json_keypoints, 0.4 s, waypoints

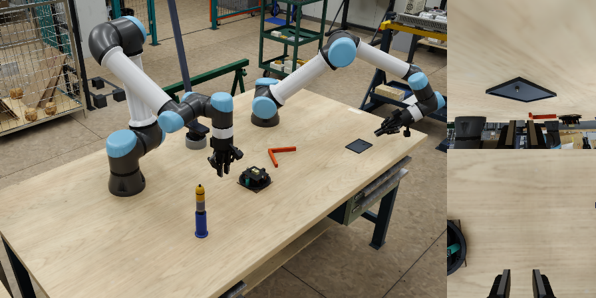R 404 -203 152, 2 0 -100, -2 -100 0, 24. L 593 619 76, -54 -62 -56, 74 -68 3, 11. Camera 1394 -1133 1067, -62 59 -52, 68 73 0
{"right": {"points": [401.3, -202.7, 271.5, 404.3, -180.9, 151.5, 403.6, -224.7, 151.5]}, "left": {"points": [658.5, 694.0, 143.9, 604.9, 608.8, 76.7, 581.7, 630.1, 75.6]}}

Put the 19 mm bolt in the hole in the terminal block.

{"right": {"points": [401.6, -202.3, 271.4, 404.4, -180.8, 151.4, 403.6, -224.5, 151.5]}, "left": {"points": [655.3, 697.1, 122.3, 601.7, 611.7, 55.3, 578.0, 632.4, 55.4]}}
